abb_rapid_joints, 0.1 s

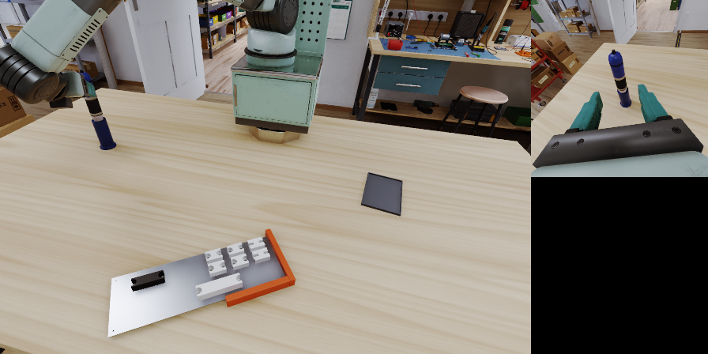R joints 21 65 -18 68 -37 84 -47, 353 -442 979, -77 -44 -46, -49 87 -1, 62. Camera 897 161 1247, -77 -16 -61, -23 97 3
MoveAbsJ [21.3,65.2,-18.2,67.8,-37.2,84.3,-47.4], vmax, fine, tool0;
g_MoveTo 62.4;

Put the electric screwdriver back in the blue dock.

Stop;
